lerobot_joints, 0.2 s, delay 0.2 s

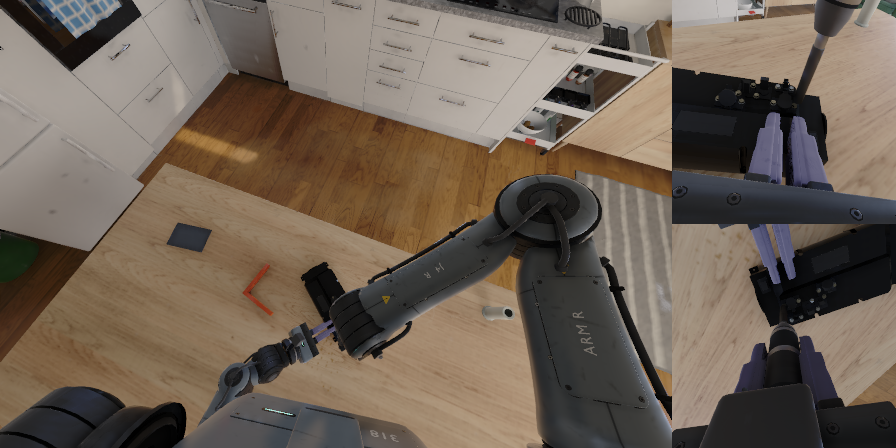R joints 90 3 -117 135 -70 -20 97, 200 -37 192, 3 3 -100, 85 53 4, 30. L joints -52 0 -4 111 -42 -4 155, 178 23 66, 56 -71 -42, -79 -62 0, 11. Torso joints 666. Base. Head 10 68. Camera 216 10 854, 37 7 -93, 18 -98 0
{"right_j1.pos": 90.5, "right_j2.pos": 2.6, "right_j3.pos": -116.8, "right_j4.pos": 134.9, "right_j5.pos": -70.0, "right_j6.pos": -20.5, "right_j7.pos": 96.7, "right_grip.pos": 32, "left_j1.pos": -52.4, "left_j2.pos": 0.3, "left_j3.pos": -3.7, "left_j4.pos": 110.6, "left_j5.pos": -41.7, "left_j6.pos": -4.2, "left_j7.pos": 154.8, "left_grip.pos": 11, "t1.pos": 665.6, "forward.pos": 0.0, "left.pos": 0.0, "turn_left.pos": 0.0, "pan.pos": 10.1, "tilt.pos": 67.9}

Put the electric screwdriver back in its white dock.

{"right_j1.pos": 92.7, "right_j2.pos": 3.0, "right_j3.pos": -114.2, "right_j4.pos": 137.0, "right_j5.pos": -71.2, "right_j6.pos": -17.7, "right_j7.pos": 98.9, "right_grip.pos": 1, "left_j1.pos": -51.7, "left_j2.pos": 0.3, "left_j3.pos": -3.8, "left_j4.pos": 109.1, "left_j5.pos": -41.3, "left_j6.pos": -4.2, "left_j7.pos": 154.2, "left_grip.pos": 11, "t1.pos": 672.4, "forward.pos": 0.0, "left.pos": -0.1, "turn_left.pos": 0.0, "pan.pos": 10.3, "tilt.pos": 67.9}
